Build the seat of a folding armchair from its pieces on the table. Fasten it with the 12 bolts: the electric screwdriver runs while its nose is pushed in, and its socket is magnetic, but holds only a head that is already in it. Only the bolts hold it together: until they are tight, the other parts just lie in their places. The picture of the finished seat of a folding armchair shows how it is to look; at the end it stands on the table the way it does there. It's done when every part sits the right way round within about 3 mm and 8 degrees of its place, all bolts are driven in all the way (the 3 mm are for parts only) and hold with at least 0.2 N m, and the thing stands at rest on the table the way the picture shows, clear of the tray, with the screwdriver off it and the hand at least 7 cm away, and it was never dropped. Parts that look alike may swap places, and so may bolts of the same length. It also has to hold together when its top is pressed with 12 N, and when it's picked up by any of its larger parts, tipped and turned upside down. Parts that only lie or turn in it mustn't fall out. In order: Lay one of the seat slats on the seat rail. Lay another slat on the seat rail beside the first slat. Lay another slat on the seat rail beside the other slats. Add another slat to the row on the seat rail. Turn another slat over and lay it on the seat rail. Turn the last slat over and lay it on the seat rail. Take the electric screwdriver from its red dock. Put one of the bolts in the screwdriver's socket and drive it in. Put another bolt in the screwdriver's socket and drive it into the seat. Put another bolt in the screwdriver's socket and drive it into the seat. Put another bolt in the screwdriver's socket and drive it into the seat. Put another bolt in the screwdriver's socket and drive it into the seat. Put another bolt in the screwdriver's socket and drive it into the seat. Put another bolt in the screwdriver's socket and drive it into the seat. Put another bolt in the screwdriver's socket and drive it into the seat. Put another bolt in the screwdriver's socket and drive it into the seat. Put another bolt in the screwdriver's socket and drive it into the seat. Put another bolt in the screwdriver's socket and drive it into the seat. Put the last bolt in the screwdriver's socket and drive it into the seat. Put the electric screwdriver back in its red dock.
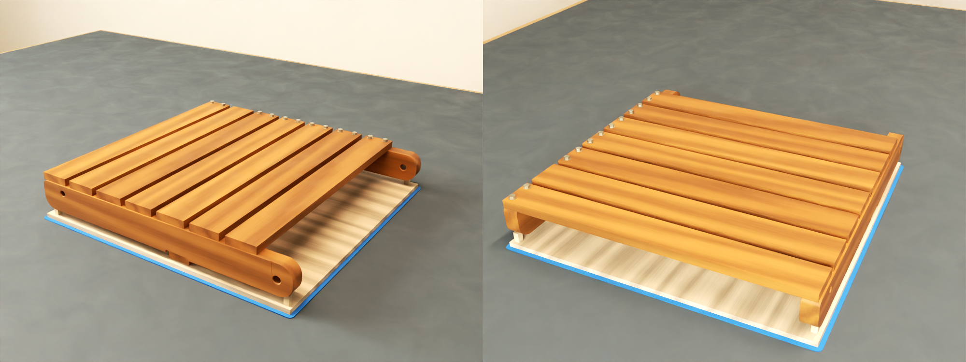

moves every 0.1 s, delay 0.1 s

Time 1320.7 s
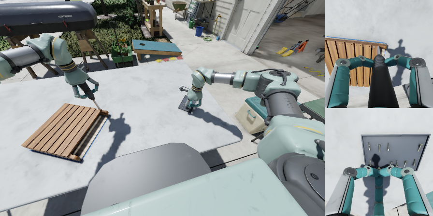C550 R549640372500600501585500553000t500493633i507504633m494504631e599560327 L399599358502600502590497543028t500523632i516489632m480488632e386534289 E485550

hold
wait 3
Rt500504498
hold
hold
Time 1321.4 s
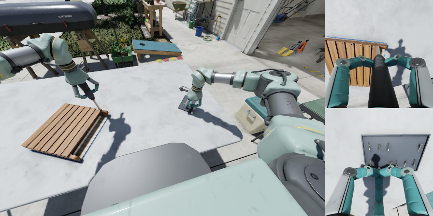C550 R549640372500600501585500553000t500493633i507504633m494504631e598560327 L399599358502600502590497543028t500523632i516489632m480488632e386534289 E485550

hold
hold
hold
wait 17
Lt500490495i487508491m514508492
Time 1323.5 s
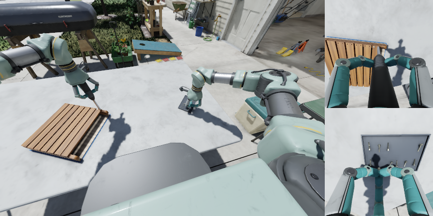C550 R549640372500600501585500553000t500493633i507504633m494504632e598560327 L399599358502600502590497543028t500523632i516489632m480488632e386534289 E485550

Lt500499500i498501500m502501500
Lt500501500i501499500m499499500
Lt500503500i502499500m498499500
Lt500504500i503498500m497498500
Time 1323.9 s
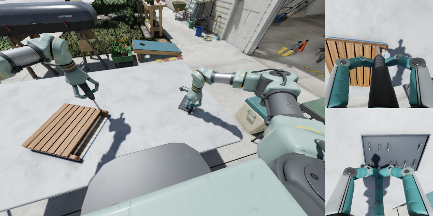C550 R549640372500600501585500553000t500493633i507504633m494504632e598560327 L399599358502600502590497543030t500524632i517489633m479487632e386534289 E485550

Lt500507500i509496500m494497500
Lt500505500
Lt500502500m497499500
Lt500501500i503499500
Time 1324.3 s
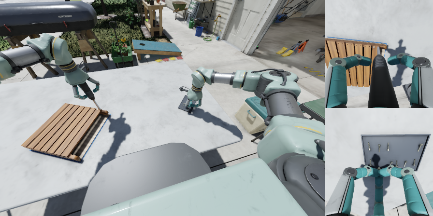C550 R549640372500600501585500553000t500493633i507504633m494504632e599560327 L399599358502600502590497543043t500530632i524486632m474485632e386534289 E485550

L498521495497500499500
L499521495496500499500
L499521495496500498500
Lt500494500i493504500m506504500
